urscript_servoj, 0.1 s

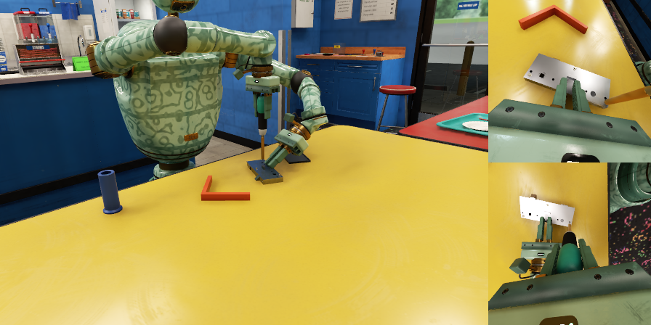R joints 115 -8 -98 84 -106 97 150, 420 117 175, 0 1 -100, -100 -1 0, 34. L joints 73 41 -82 86 141 -67 117, 489 85 31, -20 -76 -61, -97 25 0, 12. Torso joints 239. Base. Camera 1215 -626 411, -72 60 -35, 65 76 -3
servoj([2.0043, -0.1404, -1.7147, 1.4710, -1.8476, 1.6967, 2.6214]) # right
rq_move(176) # right
servoj([1.2714, 0.7213, -1.4389, 1.5068, 2.4522, -1.1673, 2.0419]) # left
rq_move(226) # left
set_torso([0.239])
set_base([0.000, 0.000, 0.0000])

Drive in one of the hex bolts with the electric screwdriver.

servoj([1.9994, -0.1422, -1.7215, 1.4723, -1.8552, 1.6906, 2.6276]) # right
rq_move(198) # right
servoj([1.2708, 0.7190, -1.4410, 1.5030, 2.4493, -1.1674, 2.0422]) # left
